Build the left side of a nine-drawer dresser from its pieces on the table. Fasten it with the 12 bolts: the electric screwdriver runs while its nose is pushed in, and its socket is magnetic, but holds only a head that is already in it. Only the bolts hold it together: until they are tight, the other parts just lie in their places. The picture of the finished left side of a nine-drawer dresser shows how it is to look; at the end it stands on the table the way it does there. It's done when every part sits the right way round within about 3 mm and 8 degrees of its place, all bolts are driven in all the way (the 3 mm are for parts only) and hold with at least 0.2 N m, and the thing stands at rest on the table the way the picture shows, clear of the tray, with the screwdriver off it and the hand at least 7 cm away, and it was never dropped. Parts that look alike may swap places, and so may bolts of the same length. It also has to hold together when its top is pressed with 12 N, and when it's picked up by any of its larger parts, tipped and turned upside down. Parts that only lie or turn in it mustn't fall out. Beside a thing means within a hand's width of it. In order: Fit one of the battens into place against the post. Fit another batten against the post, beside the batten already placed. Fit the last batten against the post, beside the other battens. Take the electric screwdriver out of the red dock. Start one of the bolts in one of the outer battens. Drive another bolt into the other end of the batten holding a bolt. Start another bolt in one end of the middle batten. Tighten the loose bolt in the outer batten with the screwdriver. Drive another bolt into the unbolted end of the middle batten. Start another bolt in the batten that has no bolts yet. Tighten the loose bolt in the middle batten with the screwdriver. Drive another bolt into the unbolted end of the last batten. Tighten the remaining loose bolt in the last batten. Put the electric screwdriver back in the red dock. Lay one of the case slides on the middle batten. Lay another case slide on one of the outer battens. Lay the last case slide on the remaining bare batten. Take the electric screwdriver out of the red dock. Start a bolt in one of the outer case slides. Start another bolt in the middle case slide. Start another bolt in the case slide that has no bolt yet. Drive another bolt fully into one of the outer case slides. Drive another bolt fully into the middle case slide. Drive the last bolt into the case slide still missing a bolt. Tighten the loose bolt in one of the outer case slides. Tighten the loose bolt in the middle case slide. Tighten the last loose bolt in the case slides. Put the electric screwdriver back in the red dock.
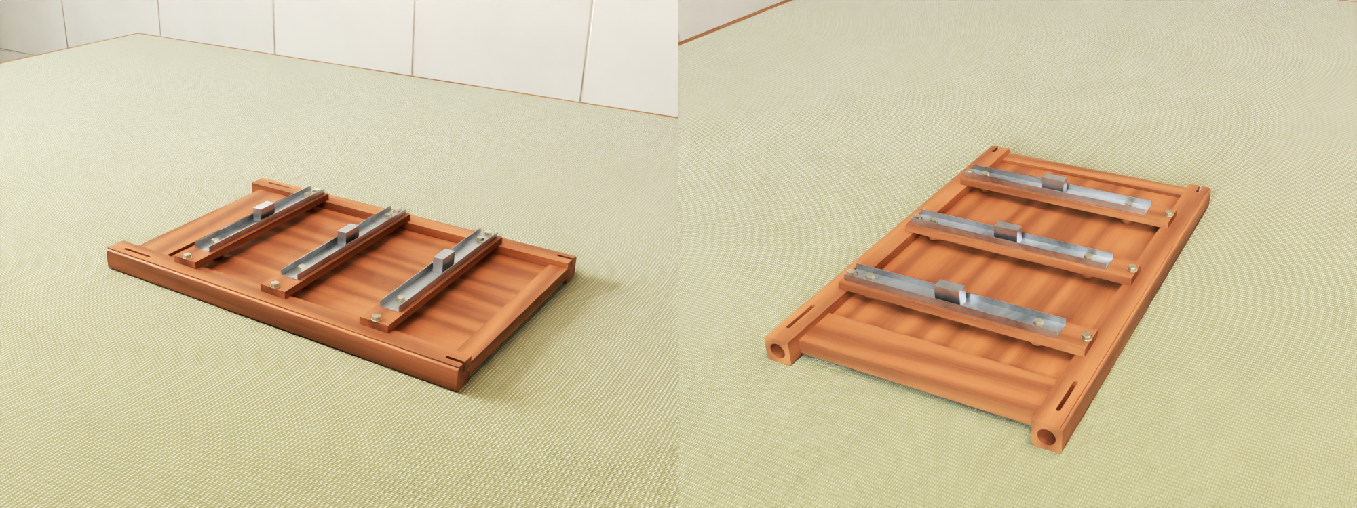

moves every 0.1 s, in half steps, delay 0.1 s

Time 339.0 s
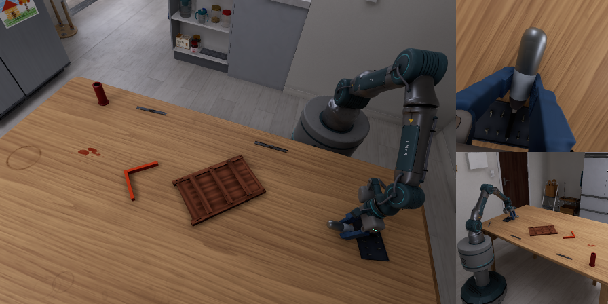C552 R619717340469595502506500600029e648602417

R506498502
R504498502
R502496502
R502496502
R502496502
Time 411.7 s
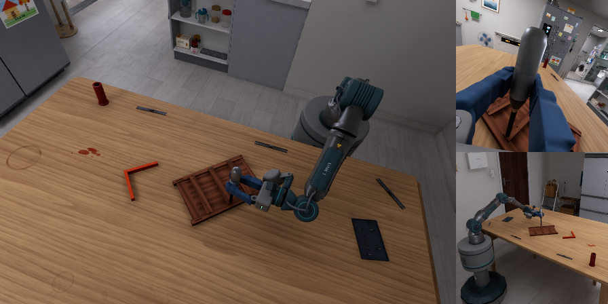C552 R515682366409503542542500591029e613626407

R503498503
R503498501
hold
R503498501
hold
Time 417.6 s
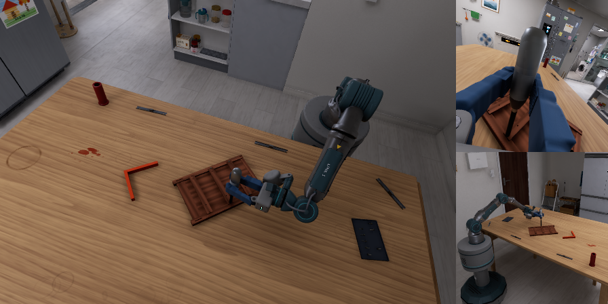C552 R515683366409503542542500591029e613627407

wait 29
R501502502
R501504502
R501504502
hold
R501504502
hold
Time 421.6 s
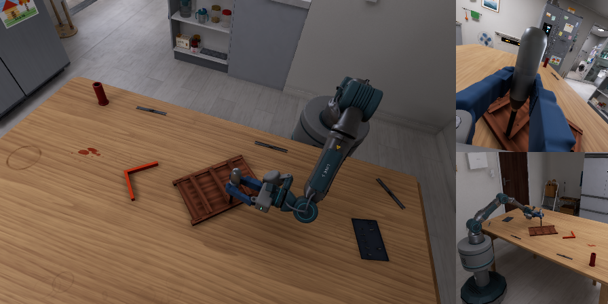C552 R515684366409503542542500591029e613627407

hold
hold
hold
hold
R501502502
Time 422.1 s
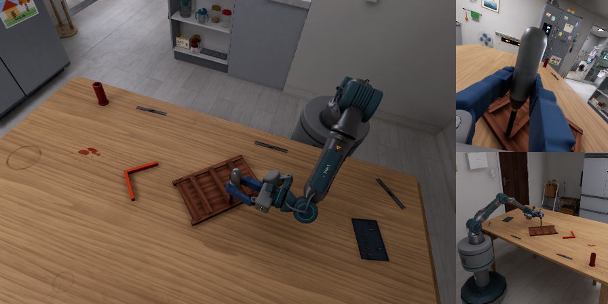C552 R516684366409503542542500591029e613627407

hold
R502502504
hold
hold
R501502502
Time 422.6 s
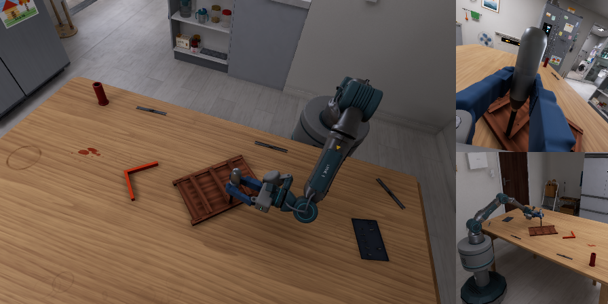C552 R515684366409503542542501591029e613627407

R501504502
hold
hold
hold
hold
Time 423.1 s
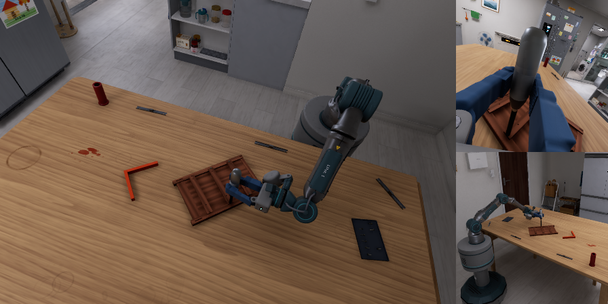C552 R515685366409503542542500591029e613627407

hold
hold
hold
hold
R501500502
R501498502
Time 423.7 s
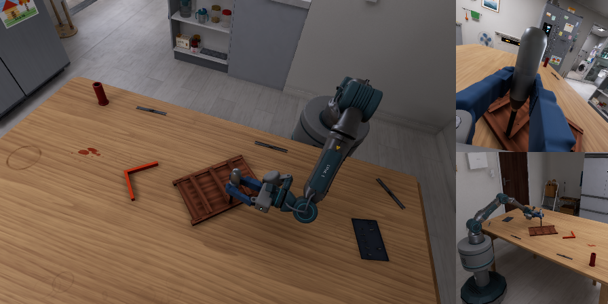C552 R515685366409503542542500591029e613627407

R501496502
hold
hold
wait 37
R499500503499500498500
R495500504497500495500
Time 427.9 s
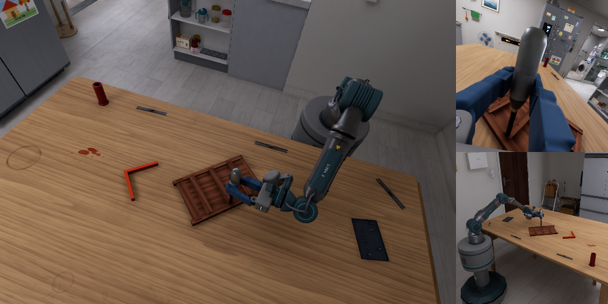C552 R515684366409503542542500591029e613627407

R488502508494500487500
R480504514491500480500
R473508517487500473500
R467512520486500469500
R465516519485498467500
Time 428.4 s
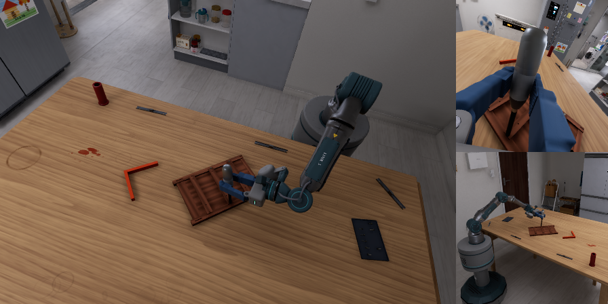C552 R510686369412523541542500591029e611623411

R463518520485498467500
R466510518487500471500
R472498515490500478500
R490480516488502488500
R513466518483506492500
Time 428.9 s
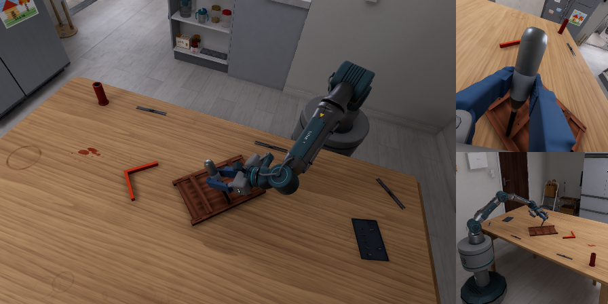C552 R501689373422551536542500591029e606618418

R543466526473512495500
R566480533462518497500
R586494536456524496500
R596506535454528492500
R602518532453532491500
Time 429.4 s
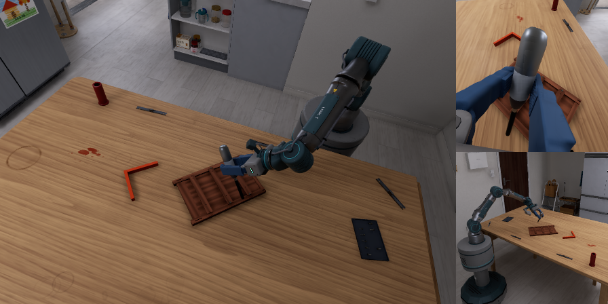C552 R516685380429564529555526579029e614604429

R605528529454532491500
R608534522459532489500
R609538515460532488500
R609542507464534489500
R608540502465534488500
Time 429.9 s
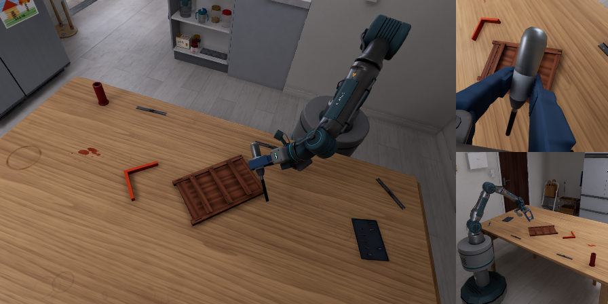C552 R544694386442579519577546544029e626592440

R608538498466534486500
R609538493469534486500
R609536489472534485500
R612532485474534483500
R611526482475536484500
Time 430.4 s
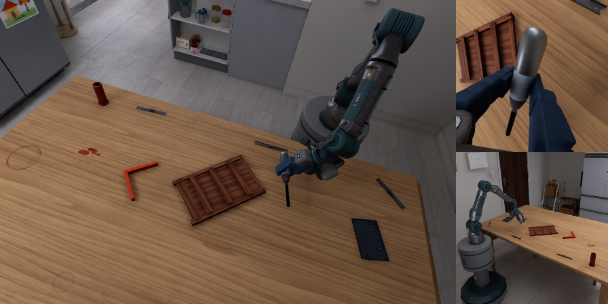C552 R573705385456589511590544504029e635588443

R612522477478536484500
R611516472479536484500
R612512472480536484500
R612508468483536481500
R610504463485538480500
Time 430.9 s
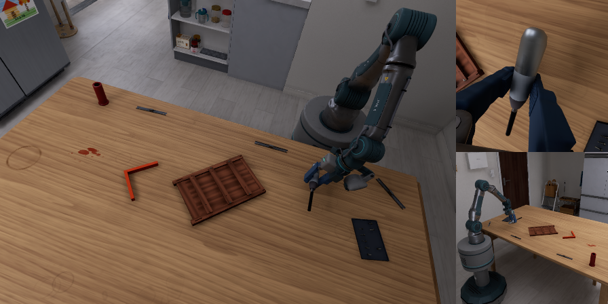C552 R603711378471596505589529465029e642586443

R607498457487538481500
R607494455489538481500
R606492453489540481500
R605490450491540480500
R601486445493540480500
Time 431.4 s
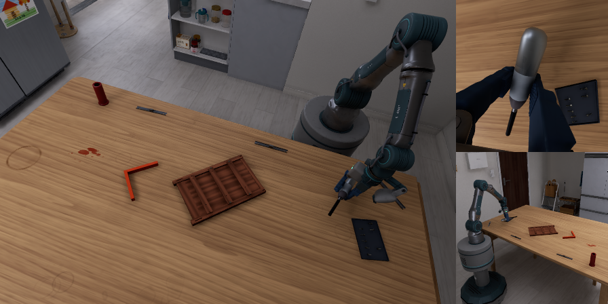C552 R631710366489599502573510433029e649587440

R601484444495540480500
R599486442498542479500
R598488441499544479500
R593492433502546478500
R589496428503548477500
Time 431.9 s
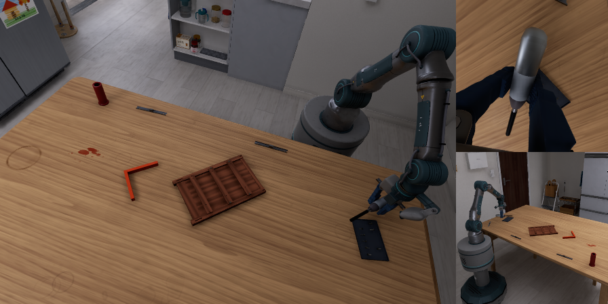C552 R658708351506600500541498409029e655591432

R587500424504548478500
R583504426506548477500
R566512439506540479500
R542518456504530484500
R523520475502518490500
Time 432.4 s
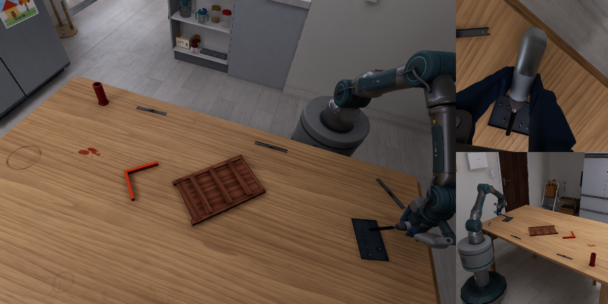C552 R678710332525597500501500400029e659601417

R508518490500508494500
R500510498
hold
R498498502
hold
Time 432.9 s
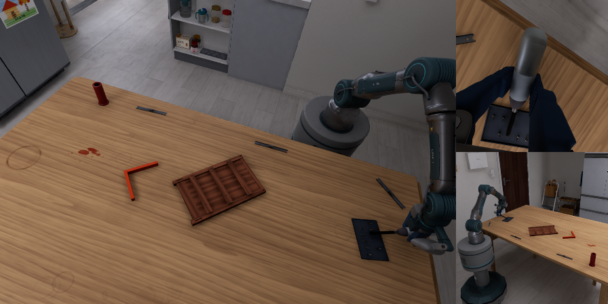C552 R680714330528596498495500400029e659604414

R498496502502500500500
hold
hold
hold
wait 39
R494498500
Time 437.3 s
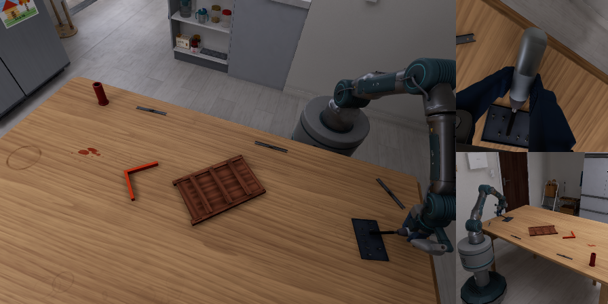C552 R680714330528596499495501400029e659605413

R486500499
R484504499
R488508501
R492508502
R492502502
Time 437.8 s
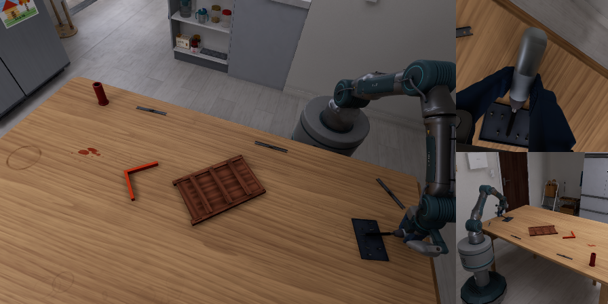C552 R677716329528596499495501400029e658606412

R492498504
R494498504
R496498502
R494498502
R490498503
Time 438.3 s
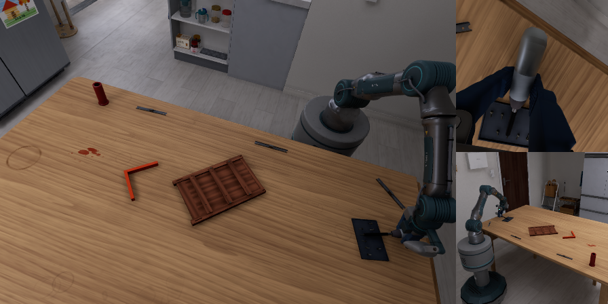C552 R676717329528596499495500400029e657606412

R486496503
R486496503
R488498503
hold
R496496502
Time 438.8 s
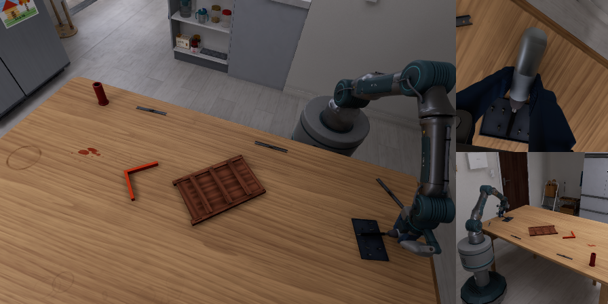C552 R673717329527596499495501400029e656606412

hold
hold
R498496502
R496496502
hold
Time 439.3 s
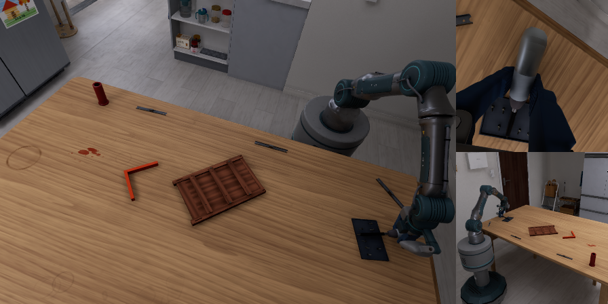C552 R673717329528596499495501400029e655606412

hold
hold
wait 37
R500494502
R500490502
R502476500
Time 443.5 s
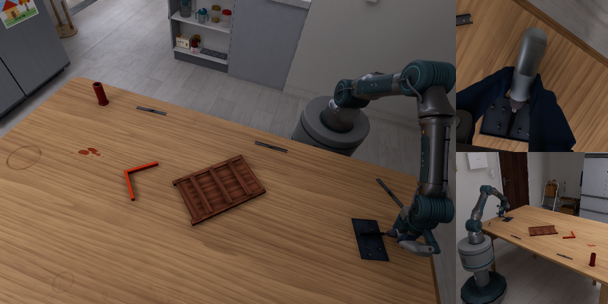C552 R673717329528596499495501400029e655606412

R504456500500502498500
R494440500500504496500
R474434504497508490500
R446440504497514484500
R420452505496518478500
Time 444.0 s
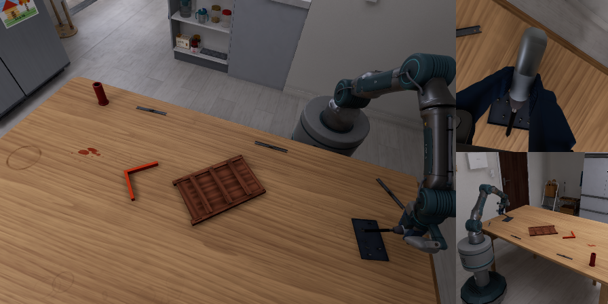C552 R671706329531595497491500400029e654602416

R406462507495520476500
R398466510492522475500
R398468512491524477500
R400470512490524478500
R400470513490524480500
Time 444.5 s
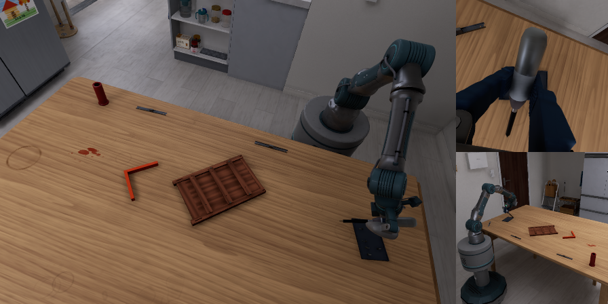C552 R646696330549585483472498404029e638599423

R396472512489524480500
R396472513488524481500
R397474515488526483500
R400474515487526484500
R400472515487526485500
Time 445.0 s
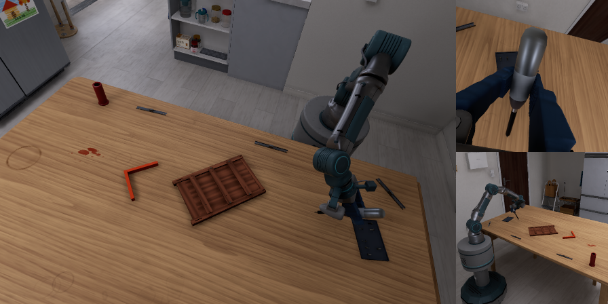C552 R618689333558572462450495414029e624598430

R397474517486526485500
R396478522485528486500
R396480525485528487500
R396478526484528490500
R396480527483530491500
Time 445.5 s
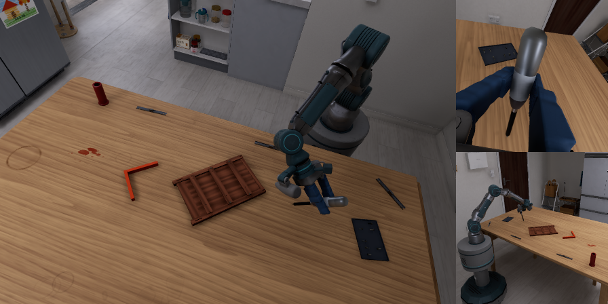C552 R590684338555557439429493430029e612599438

R396482528484532490500
R397484530484532491500
R397484532485532493500
R399484535486532493500
R398484537485534493500
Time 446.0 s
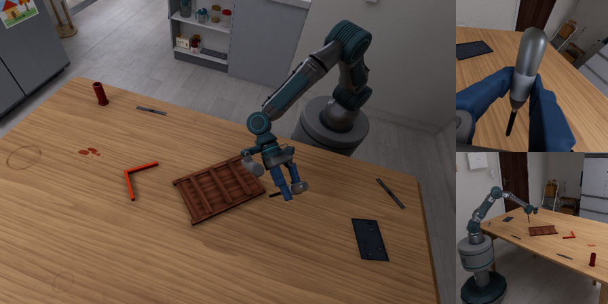C552 R561680346538542418411491455029e602601446

R396484538482534495500
R399486541483536495500
R399488541484536496500
R398488541486538498500
R396490544486540497500
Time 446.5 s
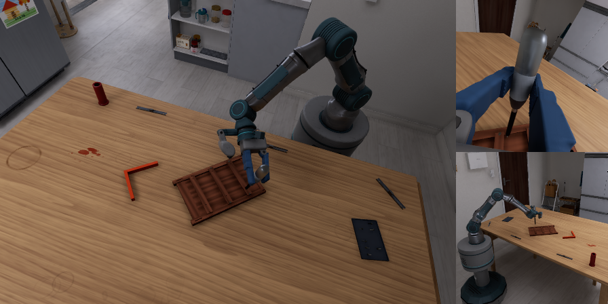C552 R532677357511527404401492486029e594604453

R398492547484540498500
R398492549484542499500
R400490548486544498500
R400490549488544499500
R399492548488544500500
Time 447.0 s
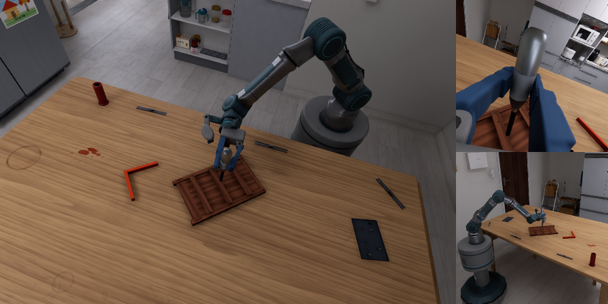C552 R503675369475514404403495525029e589607458

R403494547489544499500
R413498547489542500500
R432506539491536500500
R454514528495526499500
R475516513497516500500
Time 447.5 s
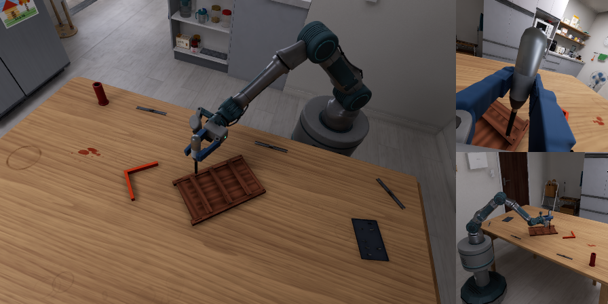C552 R478676382441505419419499559029e584611458

R492514503
R503506497
R504500499
hold
hold
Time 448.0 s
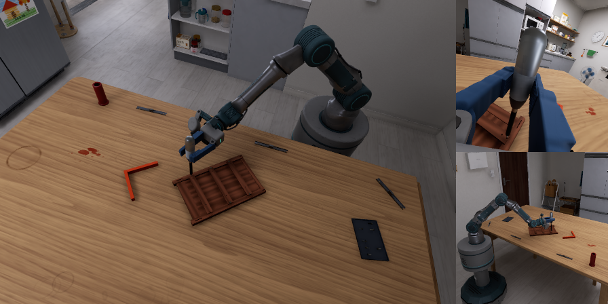C552 R474680384436504424423500564029e583613457

hold
hold
hold
hold
hold
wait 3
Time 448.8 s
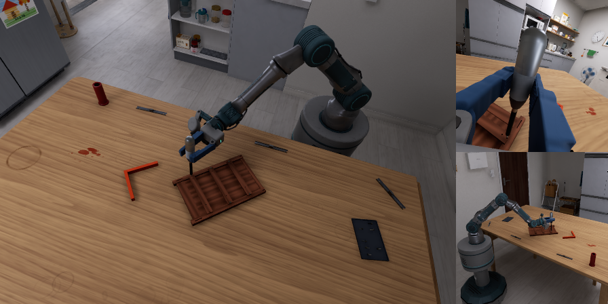C552 R474680383436504423423500564029e583613457

hold
hold
hold
hold
hold
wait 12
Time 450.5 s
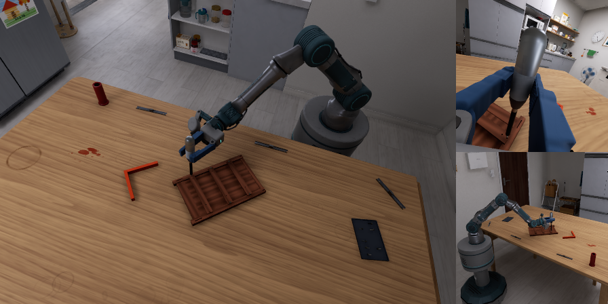C552 R474680383436504423423500564029e583613457

R503496503
R504498505
hold
R503498500
R503498500
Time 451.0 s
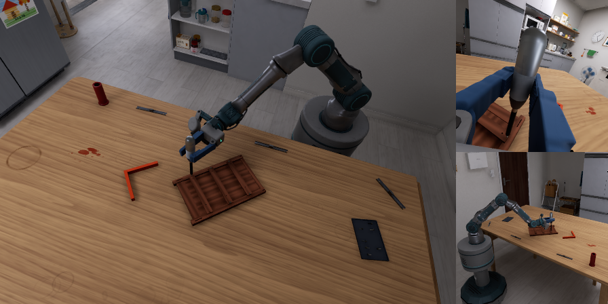C552 R474680384436504423423500564029e583613457

R503498500
R501498502
R501498502
hold
R504496502
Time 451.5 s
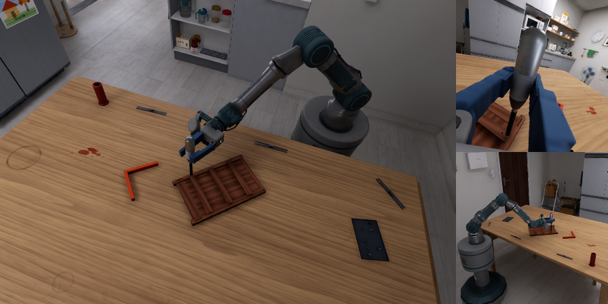C552 R474681384436504423423500564029e582614457

R504498502
hold
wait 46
R501496502
hold
R501498502
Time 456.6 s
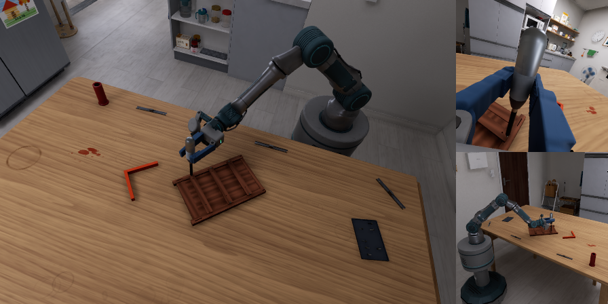C552 R474682384436504423423500564029e582614457

R503498500
R503500500
hold
R503498503
hold
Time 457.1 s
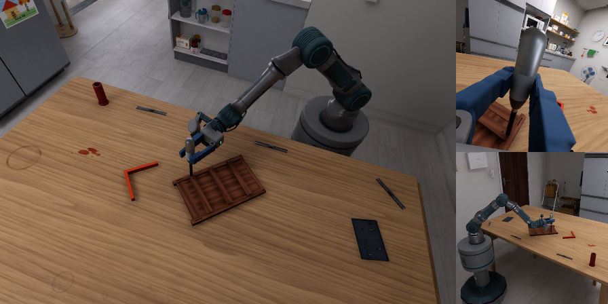C552 R474682384436504423423500564029e582614457

R501496502
hold
R503496500
hold
R503498503
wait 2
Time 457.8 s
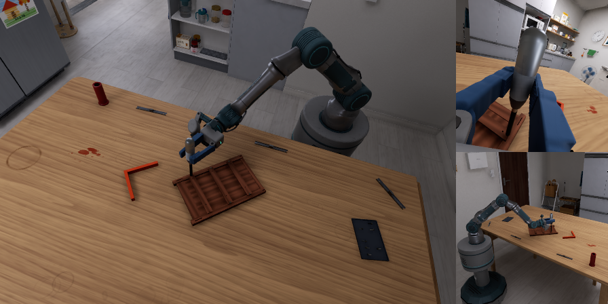C552 R474683384436504423423501564029e581615457

hold
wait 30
R504500502
hold
R503502500
R503504500
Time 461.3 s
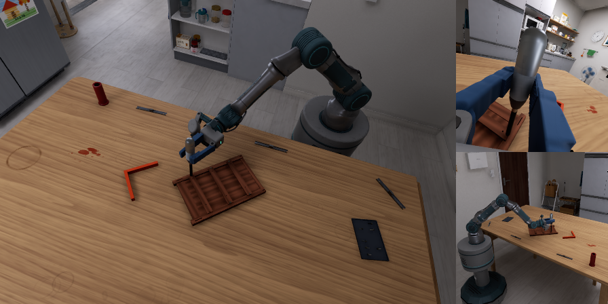C552 R474683384436504423423501564029e581615457

R503504500
R503504500
R503504500
hold
hold
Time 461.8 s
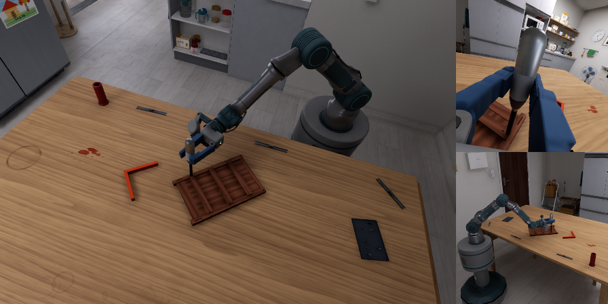C552 R474683384436504423423501564029e581615457

hold
hold
hold
hold
R504504502
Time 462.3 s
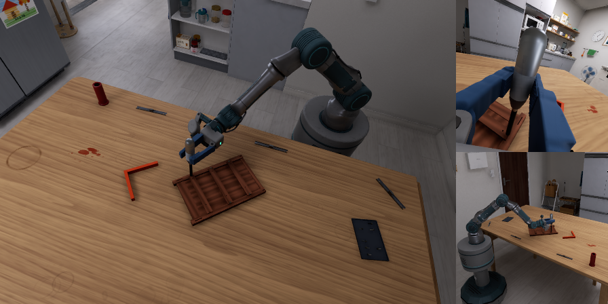C552 R474683384436504423423501564029e581615457

hold
hold
R503502500
R503500500
R503498500
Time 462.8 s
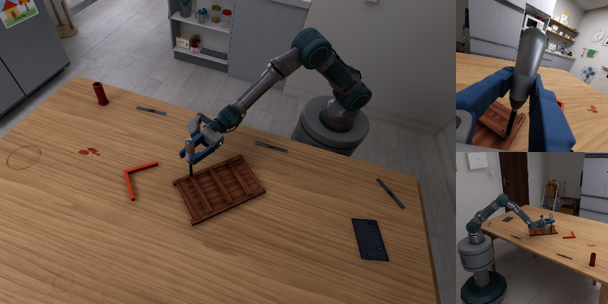C552 R474684384436504423423500564029e581615457

hold
hold
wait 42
R502500499502500499500
R496500493506500495500
R490502485514500488500
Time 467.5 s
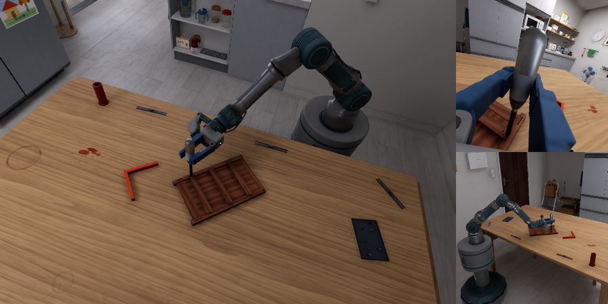C552 R474683384436505423423500564029e581615457

R485506479520500483500
R481510474523500481500
R480512473526500478500
R481514474525500479500
R482512478522502482500
